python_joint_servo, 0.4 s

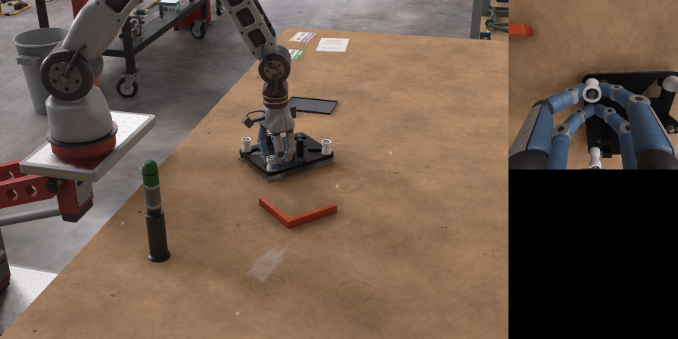R joints -14 35 118 1 27 -123, 761 122 49, 0 0 -100, -73 68 1, 14, tips 19 -16 146, 18 14 146, -18 6 146, -18 -3 146. Torso joints 375. Base. Camera 1271 -1524 928, -29 84 -46, 95 31 -4
arm.servo_j([-0.251, 0.615, 2.060, 0.015, 0.472, -2.154])
arm.gripper.move(0.014)
arm.move_thumb(0.019, -0.016, 0.146)
arm.move_index(0.018, 0.014, 0.146)
arm.move_middle(-0.018, 0.006, 0.146)
arm.move_ring(-0.018, -0.003, 0.146)
torso.move(0.375)
base.move(0.000, 0.000, 0.000)

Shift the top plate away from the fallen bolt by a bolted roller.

arm.servo_j([-0.262, 0.611, 2.039, -0.016, 0.519, -2.121])
arm.gripper.move(0.000)
arm.move_thumb(0.019, 0.001, 0.138)
arm.move_index(0.018, -0.015, 0.131)
arm.move_middle(-0.018, -0.021, 0.130)
arm.move_ring(-0.018, 0.024, 0.129)
